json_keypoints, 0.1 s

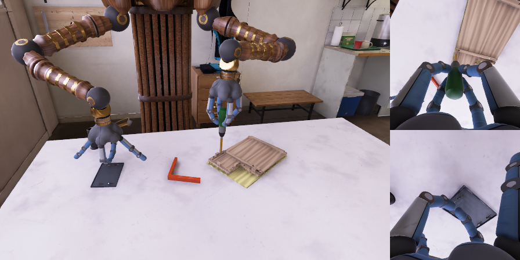R 599 -295 31, 0 0 -100, 98 -22 0, 4, tips 0 -12 163, 144 0 160, 0 12 163, -143 0 160. L 620 186 192, 1 -3 -100, -3 100 -3, 29, tips 0 25 178, 25 0 178, 1 -24 178, -24 0 178. Base. Camera 1467 -108 629, -86 18 -48, 19 98 1
{"right": {"points": [598.6, -294.8, 150.9, 586.6, -292.3, 30.9, 610.4, -297.6, 30.9], "thumb": [0.0, -12.0, 162.7], "index": [143.5, 0.1, 159.8], "middle": [0.4, 12.0, 162.7], "ring": [-143.4, 0.0, 159.9]}, "left": {"points": [618.3, 189.8, 311.6, 619.0, 210.8, 190.9, 620.5, 161.5, 192.4], "thumb": [0.0, 25.0, 177.7], "index": [24.9, 0.4, 178.2], "middle": [0.5, -23.9, 177.8], "ring": [-23.8, 0.1, 177.6]}, "base": [0.0, 0.0, 0.000]}

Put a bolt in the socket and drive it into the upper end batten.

{"right": {"points": [598.9, -294.6, 150.6, 586.8, -292.1, 30.6, 610.8, -297.5, 30.6], "thumb": [0.0, -11.6, 162.8], "index": [146.9, 0.1, 156.6], "middle": [0.4, 11.3, 162.7], "ring": [-146.7, 0.0, 156.7]}, "left": {"points": [618.8, 189.7, 307.7, 619.7, 203.3, 187.2, 620.8, 168.9, 188.3], "thumb": [4.0, -3.8, 158.9], "index": [-15.1, 1.4, 150.2], "middle": [1.4, 15.1, 150.8], "ring": [7.0, 0.4, 157.8]}, "base": [0.0, 0.1, 0.000]}
